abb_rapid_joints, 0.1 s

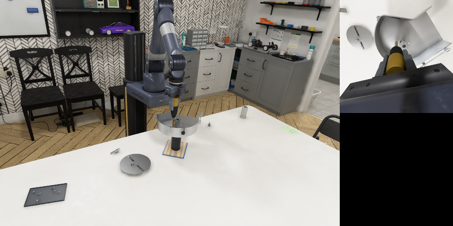R joints 25 30 94 0 56 -33, 440 -172 273, 0 0 -100, -14 99 0, 36. Torso joints 585. Base. Camera 1180 -896 776, -65 61 -46, 66 75 5
MoveAbsJ [24.5,30.2,94.0,0.5,56.3,-32.6], vmax, fine, tool0;
g_MoveTo 35.9;
Set_torso [585.5];
Set_base [0.0,0.0,0.0];

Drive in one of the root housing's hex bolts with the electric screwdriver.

MoveAbsJ [24.3,30.5,94.1,0.2,55.8,-32.2], vmax, fine, tool0;
g_MoveTo 0.0;
Set_base [0.1,0.0,0.0];
